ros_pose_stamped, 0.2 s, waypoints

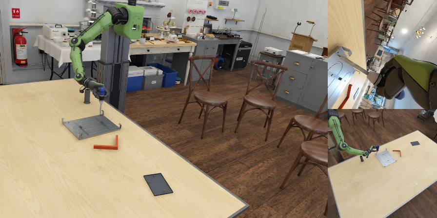R 424 -484 913, 89 -37 -25, 40 92 4, 25, tips 15 27 124, 24 67 125, 6 67 124, -10 43 56. Base. Camera 1862 -1502 1657, -60 69 -40, 70 70 15
pose: {position: {x: 0.4244, y: -0.4839, z: 0.9127}, orientation: {x: 0.172, y: 0.771, z: -0.108, w: 0.603}}
gripper: {position: 0.0250}
thumb: {thumb_x: 0.0151, thumb_y: 0.0274, thumb_z: 0.1235}
index: {index_x: 0.0239, index_y: 0.0674, index_z: 0.1250}
middle: {middle_x: 0.0063, middle_y: 0.0674, middle_z: 0.1243}
ring: {ring_x: -0.0099, ring_y: 0.0428, ring_z: 0.0557}
base: {forward: 0.0000, left: 0.0000, turn_left: 0.000}

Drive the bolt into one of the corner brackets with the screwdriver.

pose: {position: {x: 0.4249, y: -0.4836, z: 0.9135}, orientation: {x: 0.171, y: 0.771, z: -0.107, w: 0.604}}
gripper: {position: 0.0103}
thumb: {thumb_x: 0.0175, thumb_y: 0.0534, thumb_z: 0.1145}
index: {index_x: 0.0216, index_y: 0.0542, index_z: 0.1210}
middle: {middle_x: 0.0055, middle_y: 0.0543, middle_z: 0.1195}
ring: {ring_x: -0.0099, ring_y: 0.0429, ring_z: 0.0557}
base: {forward: -0.0001, left: 0.0000, turn_left: 0.000}
